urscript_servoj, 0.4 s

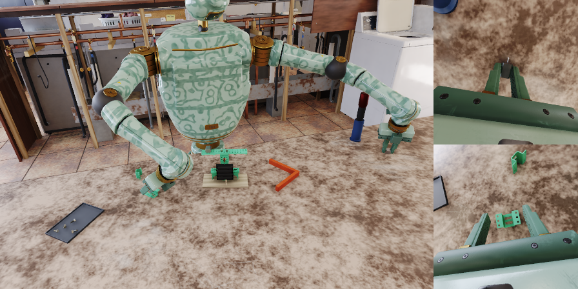R joints 92 26 -114 76 -132 133 141, 440 -269 804, -54 -46 -70, -65 76 0, 60. L joints 78 64 -92 40 116 -91 -27, 415 680 776, -23 13 -96, 52 85 -1, 19. Torso joints 266. Base. Camera 1249 -181 1392, -86 16 -49, 21 98 -5
servoj([1.6138, 0.4523, -1.9971, 1.3288, -2.2963, 2.3285, 2.4677]) # right
rq_move(116) # right
servoj([1.3599, 1.1195, -1.6130, 0.7024, 2.0303, -1.5957, -0.4639]) # left
rq_move(211) # left
set_torso([0.266])
set_base([0.000, 0.000, 0.0000])

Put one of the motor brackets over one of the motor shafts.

servoj([1.3697, 1.1258, -1.6109, 0.7122, 2.0288, -1.6087, -0.4554]) # left
rq_move(220) # left
set_base([0.000, 0.000, 0.0001])
